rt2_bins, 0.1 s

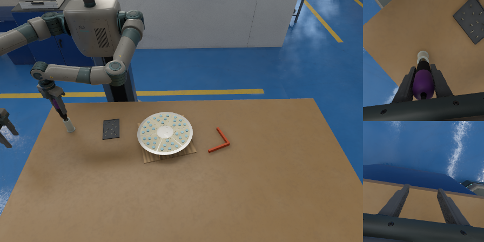R 689 -379 117, 0 0 -100, -100 0 0, 70. L 534 -157 164, 0 0 -100, 46 89 0, 35. Base. Camera 1496 467 1109, -67 2 -74, 3 100 0

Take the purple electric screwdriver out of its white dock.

0 128 128 128 128 128 128 117 128 128 146 128 128 128 255 128 128 128
